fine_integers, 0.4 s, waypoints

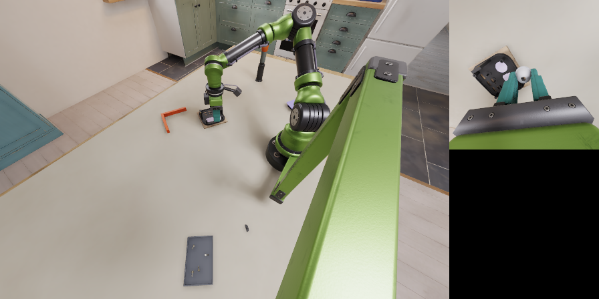R 341 25 834, 1 -2 -100, -63 78 -2, 29. Camera 21 439 1297, 33 -49 -81, -83 -56 0
34105,2497,83353,-10407,29575,-358,2853

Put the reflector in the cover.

37416,-2031,80844,-10495,29527,-461,2582
